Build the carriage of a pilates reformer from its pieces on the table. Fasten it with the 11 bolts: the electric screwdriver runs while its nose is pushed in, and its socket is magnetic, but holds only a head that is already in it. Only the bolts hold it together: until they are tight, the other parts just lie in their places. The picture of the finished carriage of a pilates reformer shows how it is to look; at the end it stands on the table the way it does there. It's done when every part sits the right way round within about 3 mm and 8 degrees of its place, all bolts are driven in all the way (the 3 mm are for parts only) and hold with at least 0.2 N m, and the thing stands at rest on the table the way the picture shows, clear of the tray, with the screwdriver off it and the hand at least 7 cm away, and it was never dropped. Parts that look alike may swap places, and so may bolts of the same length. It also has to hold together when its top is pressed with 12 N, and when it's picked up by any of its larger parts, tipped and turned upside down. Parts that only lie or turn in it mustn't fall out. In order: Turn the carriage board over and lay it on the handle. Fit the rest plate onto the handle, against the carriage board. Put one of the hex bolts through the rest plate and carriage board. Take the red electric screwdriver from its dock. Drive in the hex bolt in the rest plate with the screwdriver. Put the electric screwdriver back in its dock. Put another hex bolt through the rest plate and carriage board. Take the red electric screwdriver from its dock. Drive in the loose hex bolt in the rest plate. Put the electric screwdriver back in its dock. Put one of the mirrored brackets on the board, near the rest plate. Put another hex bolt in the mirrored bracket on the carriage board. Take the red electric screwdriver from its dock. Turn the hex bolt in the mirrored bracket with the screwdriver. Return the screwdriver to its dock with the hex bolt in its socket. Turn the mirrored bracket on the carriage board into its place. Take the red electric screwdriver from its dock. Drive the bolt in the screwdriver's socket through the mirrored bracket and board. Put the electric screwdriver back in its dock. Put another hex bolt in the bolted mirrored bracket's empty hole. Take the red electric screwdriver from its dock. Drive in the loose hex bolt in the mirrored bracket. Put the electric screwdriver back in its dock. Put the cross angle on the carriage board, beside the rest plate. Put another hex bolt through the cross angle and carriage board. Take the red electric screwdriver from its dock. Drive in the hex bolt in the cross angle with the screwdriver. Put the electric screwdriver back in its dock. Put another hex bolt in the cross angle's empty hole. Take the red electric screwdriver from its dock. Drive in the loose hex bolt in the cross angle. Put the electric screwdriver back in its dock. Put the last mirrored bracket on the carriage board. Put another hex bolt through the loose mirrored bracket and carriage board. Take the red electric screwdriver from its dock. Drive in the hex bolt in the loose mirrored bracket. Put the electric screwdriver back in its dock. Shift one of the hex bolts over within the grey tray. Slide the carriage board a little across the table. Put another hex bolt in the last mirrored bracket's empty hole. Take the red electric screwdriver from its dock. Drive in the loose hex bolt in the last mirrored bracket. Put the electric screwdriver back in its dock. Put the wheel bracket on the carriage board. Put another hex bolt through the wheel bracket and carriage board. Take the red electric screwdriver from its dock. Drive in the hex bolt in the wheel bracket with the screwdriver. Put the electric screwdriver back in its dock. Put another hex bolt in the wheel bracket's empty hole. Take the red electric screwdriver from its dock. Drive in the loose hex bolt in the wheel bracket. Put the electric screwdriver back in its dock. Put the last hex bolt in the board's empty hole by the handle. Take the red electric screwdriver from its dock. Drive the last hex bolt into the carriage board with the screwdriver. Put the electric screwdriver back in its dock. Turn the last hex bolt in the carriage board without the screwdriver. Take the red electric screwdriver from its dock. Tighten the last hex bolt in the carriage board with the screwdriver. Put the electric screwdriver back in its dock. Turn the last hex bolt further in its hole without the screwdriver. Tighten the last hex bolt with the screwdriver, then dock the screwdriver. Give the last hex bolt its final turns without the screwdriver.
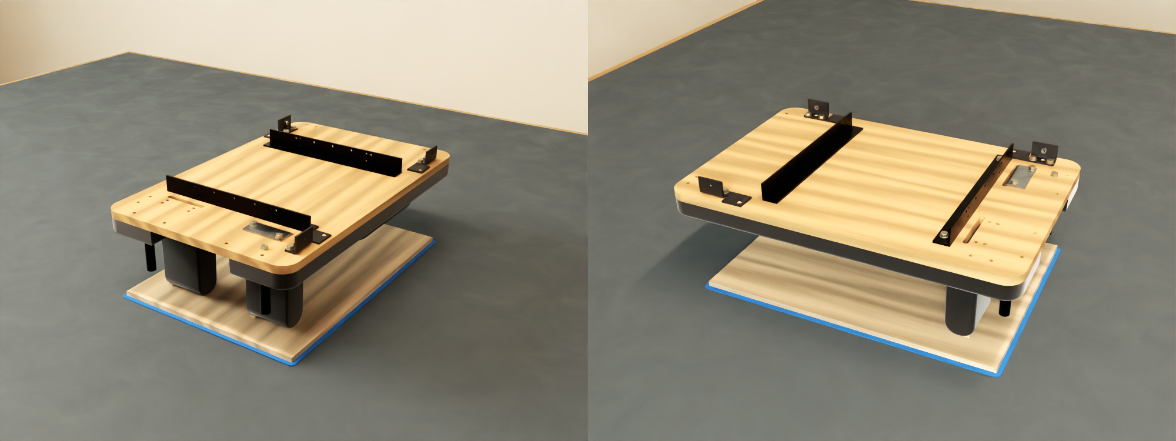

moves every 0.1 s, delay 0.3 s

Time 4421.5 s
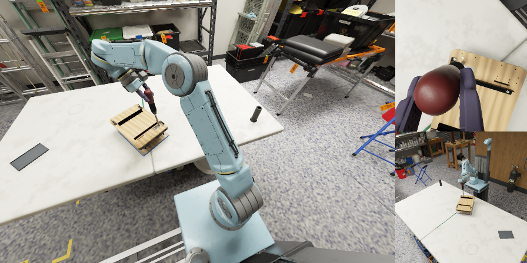C552 R449591366550586491483499401035e494542332

R503498502500481500500
R502498500500487500500
hold
R500499500
R500499500501500500500
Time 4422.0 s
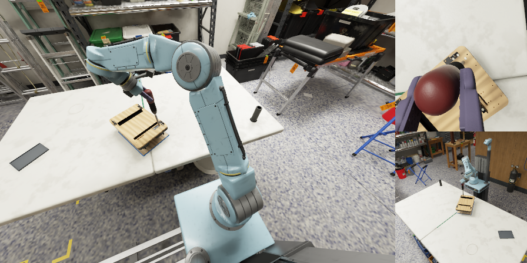C552 R452590367547586518537499407035e502536328

R500499500
hold
hold
hold
hold
